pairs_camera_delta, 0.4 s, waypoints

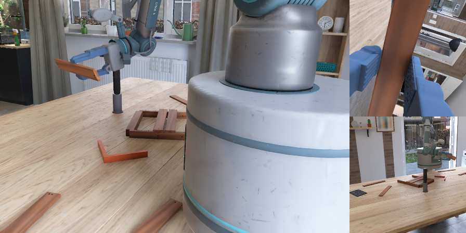R -290 -160 862, -71 39 -58, -12 -89 -45, 33. Base. Camera 405, 3 -95 -32

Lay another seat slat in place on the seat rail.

position x=+34 y=-32 z=+14 rotation rx=-6.1 ry=-3.4 rz=+6.9 grip=-33 | base forward=+0 left=+0 turn_left=+0.0
